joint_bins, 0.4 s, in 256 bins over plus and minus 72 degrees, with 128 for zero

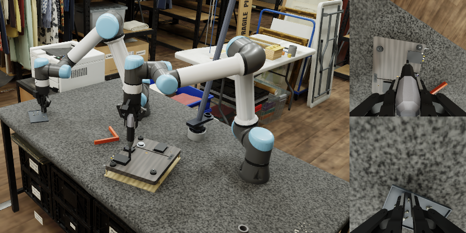R joints -49 23 114 136 90 -51, 514 -734 32, 1 -1 -100, -4 100 -1, 11. L joints 30 14 89 103 91 60, 501 15 254, 2 1 -100, 50 -87 0, 32. Camera 1482 1122 1032, -67 -59 -44, -69 72 9

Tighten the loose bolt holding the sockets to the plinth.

128 128 128 128 128 128 32 128 128 125 125 128 128 67
